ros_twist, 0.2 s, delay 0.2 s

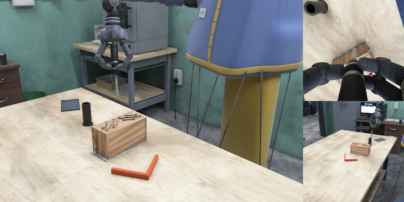R 590 -23 276, 6 26 -96, -97 25 0, 15, tips 0 -24 159, 15 15 159, -15 13 160. Base. Camera 939 1100 593, -39 -85 -37, -91 41 0

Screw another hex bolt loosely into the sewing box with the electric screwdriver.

twist: {linear: {x: -0.056, y: 0.186, z: -0.001}, angular: {x: -0.29, y: -0.09, z: 0.62}}
gripper: {position: 0.000}
thumb: {thumb_x: 0.000, thumb_y: 0.000, thumb_z: 0.000}
index: {index_x: 0.000, index_y: 0.000, index_z: 0.000}
middle: {middle_x: 0.000, middle_y: 0.000, middle_z: 0.000}
cmd_vel: {linear: {x: 0.000, y: 0.000}, angular: {z: 0.00}}
